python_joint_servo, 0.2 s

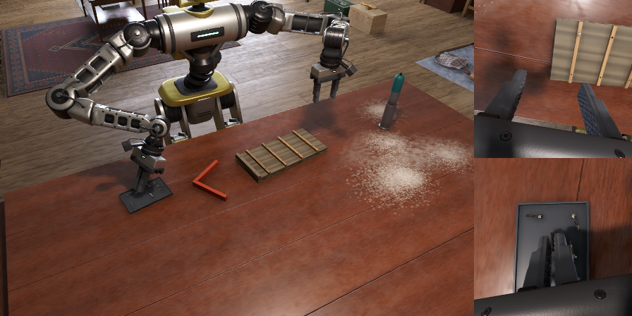R joints 42 64 -76 126 31 -100 131, 343 -349 38, 21 -50 -84, -93 -38 -1, 6. L joints 55 71 -46 121 86 -105 44, 360 320 201, 0 0 -100, 0 -100 0, 60. Torso joints 394. Base. Camera 1241 -427 880, -69 32 -65, 43 90 -1
right.servo_j([0.738, 1.124, -1.324, 2.192, 0.536, -1.737, 2.281])
right.gripper.move(0.006)
left.servo_j([0.963, 1.248, -0.795, 2.104, 1.505, -1.830, 0.775])
left.gripper.move(0.060)
torso.move(0.394)
base.move(0.000, 0.000, 0.000)

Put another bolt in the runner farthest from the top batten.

right.servo_j([0.777, 1.073, -1.280, 2.243, 0.650, -1.786, 2.323])
right.gripper.move(0.000)
left.servo_j([0.966, 1.247, -0.794, 2.103, 1.507, -1.834, 0.775])
torso.move(0.393)
